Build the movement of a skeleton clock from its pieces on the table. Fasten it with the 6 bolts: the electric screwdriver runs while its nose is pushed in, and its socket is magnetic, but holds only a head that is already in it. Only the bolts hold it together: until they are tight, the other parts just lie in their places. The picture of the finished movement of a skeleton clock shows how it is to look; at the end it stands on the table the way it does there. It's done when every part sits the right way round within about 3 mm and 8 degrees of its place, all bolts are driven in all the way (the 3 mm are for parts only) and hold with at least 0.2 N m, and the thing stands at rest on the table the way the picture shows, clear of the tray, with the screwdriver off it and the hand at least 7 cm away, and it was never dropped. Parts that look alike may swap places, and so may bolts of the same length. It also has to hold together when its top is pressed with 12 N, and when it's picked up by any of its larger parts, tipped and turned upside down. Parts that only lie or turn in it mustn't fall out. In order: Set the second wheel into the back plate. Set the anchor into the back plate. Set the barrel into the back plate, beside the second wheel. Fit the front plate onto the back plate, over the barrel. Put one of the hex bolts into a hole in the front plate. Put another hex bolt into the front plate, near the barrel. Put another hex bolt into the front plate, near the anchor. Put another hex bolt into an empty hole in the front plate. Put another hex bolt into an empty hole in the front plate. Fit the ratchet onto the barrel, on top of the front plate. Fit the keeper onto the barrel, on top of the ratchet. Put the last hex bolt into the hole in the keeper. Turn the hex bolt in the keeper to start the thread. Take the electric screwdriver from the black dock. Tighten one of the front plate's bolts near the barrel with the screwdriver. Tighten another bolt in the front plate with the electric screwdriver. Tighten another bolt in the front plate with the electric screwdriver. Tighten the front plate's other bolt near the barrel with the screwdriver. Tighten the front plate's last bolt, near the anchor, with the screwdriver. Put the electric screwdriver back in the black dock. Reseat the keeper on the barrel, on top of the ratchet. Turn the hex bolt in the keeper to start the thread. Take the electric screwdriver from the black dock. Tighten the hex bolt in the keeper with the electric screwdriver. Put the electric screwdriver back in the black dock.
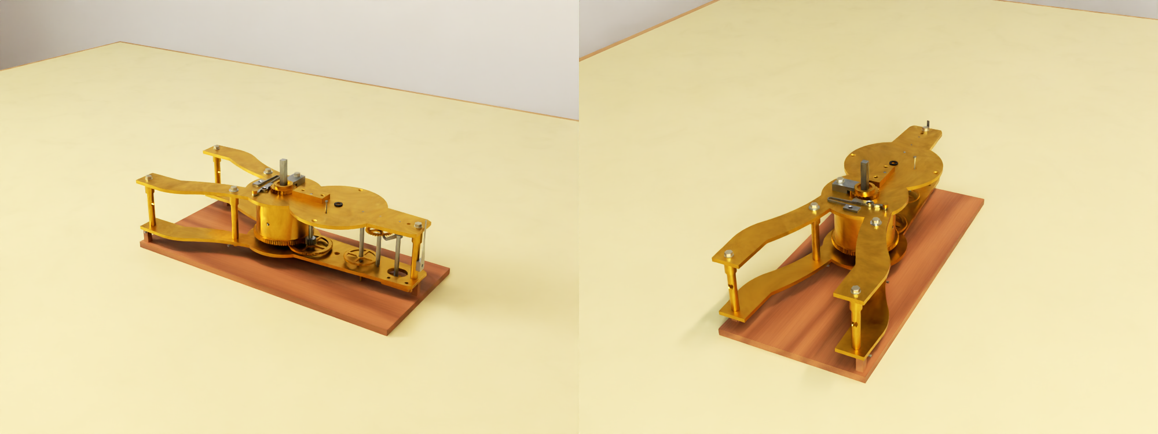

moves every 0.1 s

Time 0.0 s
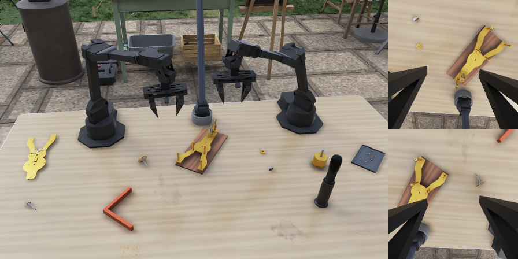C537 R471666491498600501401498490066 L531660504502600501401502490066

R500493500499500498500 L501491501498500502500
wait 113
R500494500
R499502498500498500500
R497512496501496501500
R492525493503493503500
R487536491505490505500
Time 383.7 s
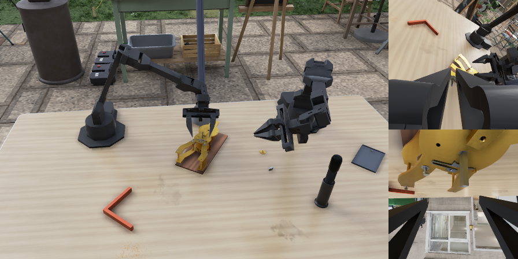C537 R504699503501552414600497499066 L543663459415547524503459591006

L436513530486520520500
L437517531487518520500
L440521532488516519500
L443526533488514518500
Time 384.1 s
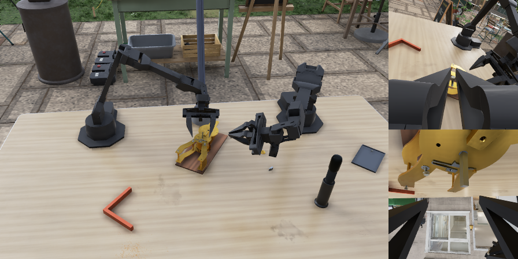C537 R504700503501552414600497499066 L523670467413534537530477593006

L447531532489512517500
L452537531490510516500
L459542527492507514500
L467546523493505511500
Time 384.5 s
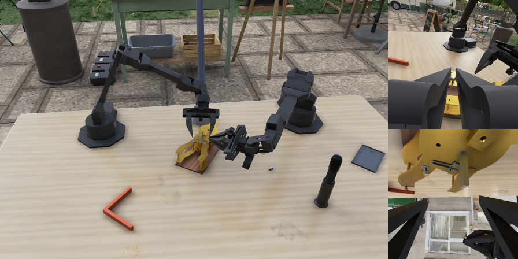C537 R504700503501552414600497499066 L510682476414526543543492590006

L476545517495503508500
L485540511497502506500
L491531506
L496521503499500503500
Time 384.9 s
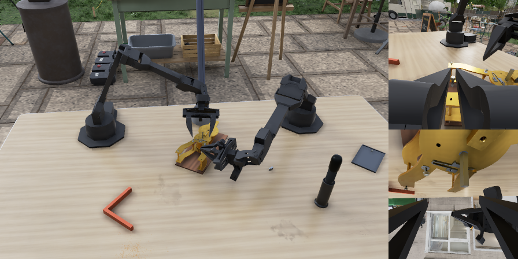C537 R504700503501552414600497499066 L502700481414521546547500588006

L497510501
hold
L497495501
hold
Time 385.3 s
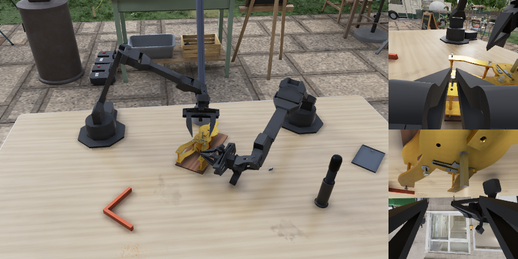C537 R504700503501552414600497499066 L502704481414521546547500588006

hold
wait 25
L497494501
L497497501
L497499501
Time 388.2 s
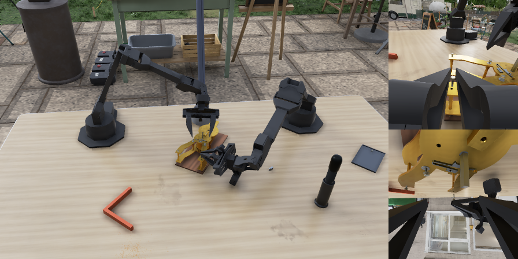C537 R504700503501552414600497499066 L502705481414521546547500588006

L497500501
L497499501
L497498501
hold
